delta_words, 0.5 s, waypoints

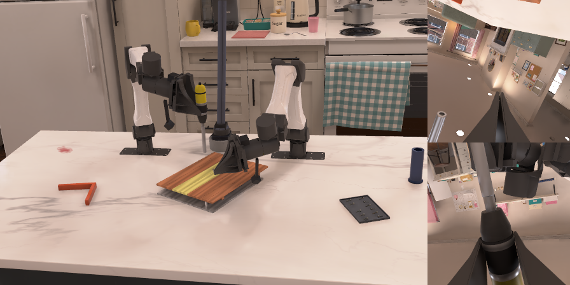R -72 556 1609, 88 17 -45, 46 1 89, 32. L -32 735 1561, -97 18 -17, 20 18 -96, 1. Camera 1634, -2 38 93, 100 6 0

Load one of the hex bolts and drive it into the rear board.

R left 2 down 10 near 2 tipaway 0 close 5 L left 24 up 19 away 29 tipaway 1 cw 4 tipleft 6 close 1
